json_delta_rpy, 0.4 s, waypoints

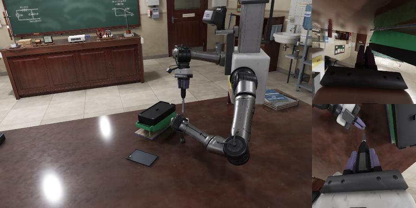R 359 140 303, 0 24 -97, 79 -59 -15, 29. L 368 215 102, 3 -87 -49, 100 4 0, 4. Base. Camera 233 1435 779, 20 -89 -41, -98 -20 -6

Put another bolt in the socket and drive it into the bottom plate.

{"right": {"position": {"x": 0.4, "y": 1.6, "z": -8.1}, "rotation": {"roll": -0.2, "pitch": -0.2, "yaw": 0.0}, "grip": 0.00}, "left": {"position": {"x": -12.5, "y": -14.2, "z": 2.6}, "rotation": {"roll": -3.9, "pitch": -0.9, "yaw": -1.5}, "grip": 0.06}, "base": {"forward": 0.0, "left": 0.1, "turn_left": 0.0}}
